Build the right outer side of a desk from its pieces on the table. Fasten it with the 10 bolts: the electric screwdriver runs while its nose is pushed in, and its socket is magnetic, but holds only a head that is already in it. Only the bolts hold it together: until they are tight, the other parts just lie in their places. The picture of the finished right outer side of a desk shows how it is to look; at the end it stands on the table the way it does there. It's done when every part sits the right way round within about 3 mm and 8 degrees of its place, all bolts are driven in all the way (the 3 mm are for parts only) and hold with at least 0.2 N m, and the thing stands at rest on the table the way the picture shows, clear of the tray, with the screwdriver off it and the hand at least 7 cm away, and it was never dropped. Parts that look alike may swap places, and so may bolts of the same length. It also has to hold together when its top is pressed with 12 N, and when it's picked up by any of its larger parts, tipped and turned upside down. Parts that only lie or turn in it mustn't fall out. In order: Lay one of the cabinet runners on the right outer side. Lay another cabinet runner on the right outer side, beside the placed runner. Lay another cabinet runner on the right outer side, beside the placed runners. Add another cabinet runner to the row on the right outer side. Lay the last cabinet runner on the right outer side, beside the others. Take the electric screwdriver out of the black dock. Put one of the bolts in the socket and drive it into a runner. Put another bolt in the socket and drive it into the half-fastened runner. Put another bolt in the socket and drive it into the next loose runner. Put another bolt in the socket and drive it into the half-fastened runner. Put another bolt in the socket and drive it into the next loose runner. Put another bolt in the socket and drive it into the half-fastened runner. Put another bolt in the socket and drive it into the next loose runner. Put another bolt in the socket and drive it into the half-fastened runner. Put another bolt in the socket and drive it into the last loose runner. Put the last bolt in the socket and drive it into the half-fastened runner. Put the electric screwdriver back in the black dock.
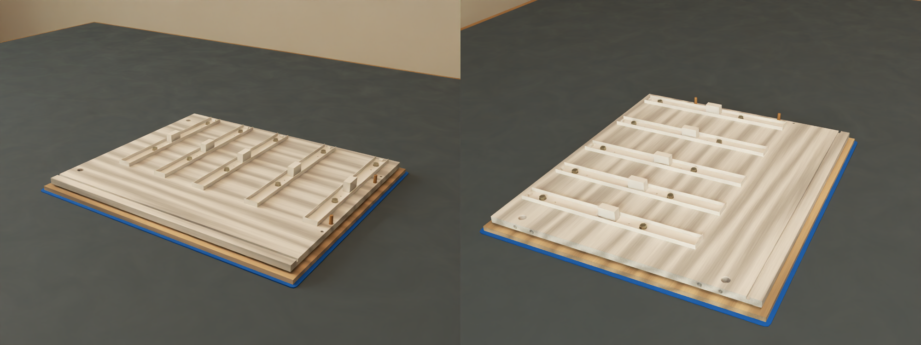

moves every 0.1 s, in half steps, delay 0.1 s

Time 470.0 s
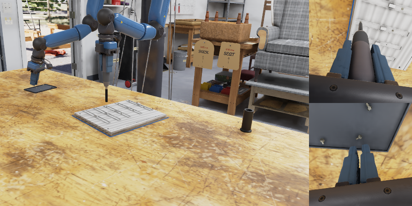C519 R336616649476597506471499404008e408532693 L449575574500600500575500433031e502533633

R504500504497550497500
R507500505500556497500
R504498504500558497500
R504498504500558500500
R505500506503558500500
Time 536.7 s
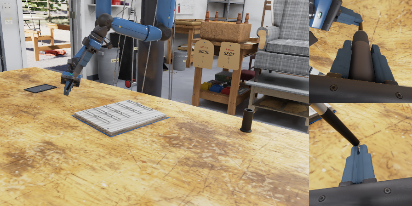C519 R396611597500544410402480491002e424535705 L415574601451586487546513412031e513535646

L492498500499500499500
L489496500499500496500
L479492498502500487500
L466486496502498476500
L461486496503498470500
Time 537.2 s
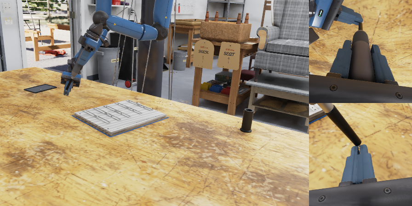C519 R396611597499544410402480491002e424535705 L411572600462592488548508413031e503534641

L458488496504496472500
L468490497509474481500
L482494498513446493500
L494498500514432503500
L500498500512430508500
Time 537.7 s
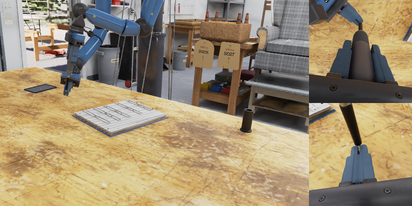C519 R396611597500544410402480491002e424535705 L404570600481598490576508435031e487530635

L501498501512430508500
L500500500514430509500
L499500501514428509500
L499498501514430509500
L497496500512436508500
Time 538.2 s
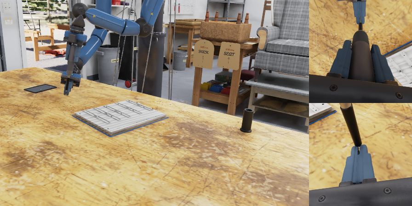C519 R396611597500544410402480491001e424535705 L404570600482598490598518499031e487530636

L496496501510444507500
L496496501505464506500
hold
hold
hold
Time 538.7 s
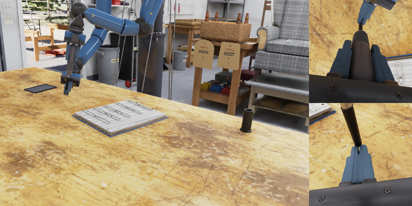C519 R396611597500544410402480491001e424535705 L403570600483598489594520527031e486529635

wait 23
R501500501500500500514 L500498500
R501500501500500500513 L503498500
L506498500
hold
R501502501 L504496502
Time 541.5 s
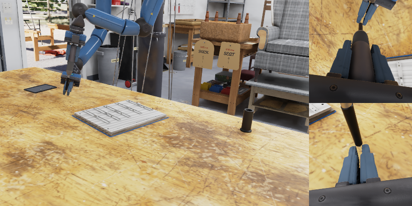C519 R396611597500544410402480491014e424535705 L404570600481598489594521527031e487530636

R500504500 L503490503
R499506501501498504500 L504484502
R494506505504492513500 L509480497501504499500
R491506511506488521503 L516480491500510497500
R488502517507482531500 L525484480499516496500
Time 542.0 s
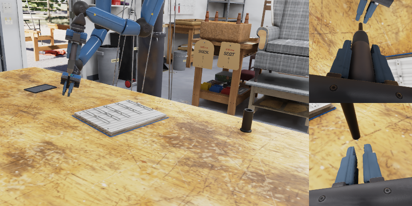C519 R395612598500545411404474487014e424535705 L405567599482598490595520524031e488530635

R485498522510474540500 L535492470499524493500
R483496526511470544497 L544500459497532491500
R482494528512466546500 L553506448498540489500
R482494528512464549500 L556510443498544489500
R482494528511464547500 L556512440498544489500
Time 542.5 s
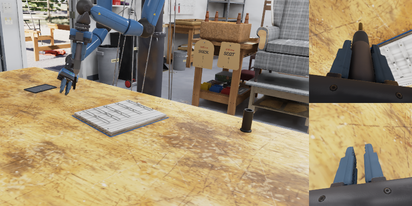C519 R391611605504555417429443458017e426535709 L417567588487599493599513495031e491530632

R482496528511462544500 L559512440500546489500
R482494528510460543500 L559510443500546489500
R482494528510460543500 L559512443500546489500
R482494528510458543500 L556512446500544492500
R482494528510456540500 L550512451502538493500
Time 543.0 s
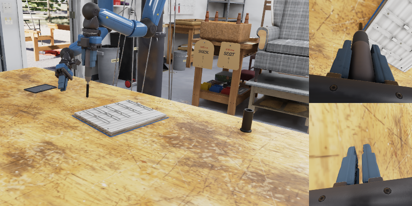C519 R386610613508566426479428434012e428535710 L433571572495600498588503453031e493530626

R482494528508456539500 L541514459502532493500
R481492526507454537500 L529512470500524494500
R482492528507454537500 L519510482500516497500
R481494529506452536500 L509506492501508499500
R482496530506450533500 L504502499
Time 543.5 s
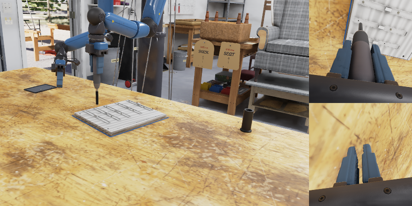C519 R381608620512576436536436432012e427535709 L442576563500600500574500433031e493529622

R482498528506450533500
R482502528504450531500 L500498500
R482506528505448528500
R481508529505448528500
R482508530503446527500
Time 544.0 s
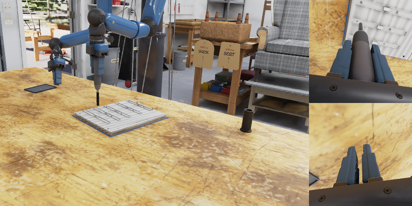C519 R376609628518583447580457459012e424535706 L442576562500600500574500433031e493529622

R482508530503446524500
R483506529503444524500
R483508529502444523500
R481508529501444521500
R481508529501444518500
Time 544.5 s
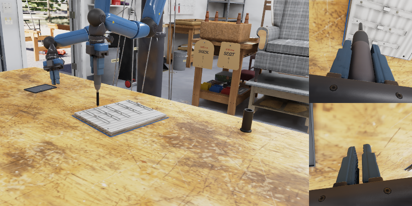C519 R371611637522589460597479507012e419534703 L442576562500600500574501433031e493529622

R482508530499442517500
R481506529499442517500
R482508530499442514500
R481506529498440513500
R483506529497440511500
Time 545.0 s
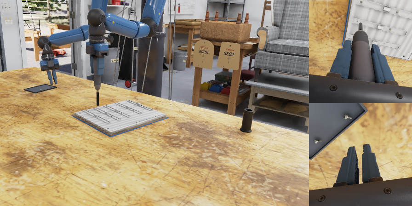C519 R365614645527592473581493559012e413534700 L442576562500600500574501433031e493529622

R482506528497444508500
R486506526498450507500
R486504521497458506500
R492502515497472503500
R495500510500484503500
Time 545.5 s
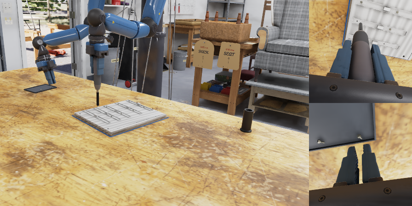C519 R361615652531594484545500589012e409533698 L442576562500600500574500433031e493529622

R498500504501492501500
R500500500500498500500
hold
hold
hold
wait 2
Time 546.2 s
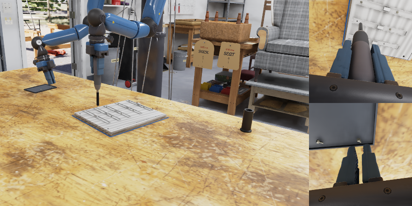C519 R361615652531594486541500591012e408533698 L442576562500600500574500433031e493529622

hold
hold
hold
hold
hold
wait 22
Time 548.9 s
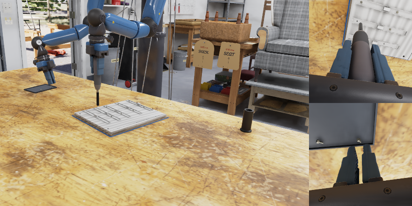C519 R361615652531594486541500591012e408533698 L442576562500600500574500433031e493529622

hold
hold
hold
hold
hold
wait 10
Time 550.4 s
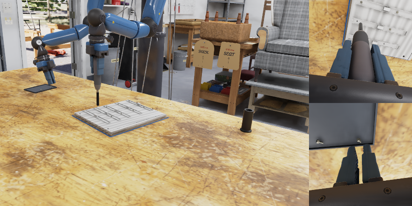C519 R361615652531594486541500591012e408533698 L442576562500600500574500433031e493529622

hold
hold
hold
hold
hold
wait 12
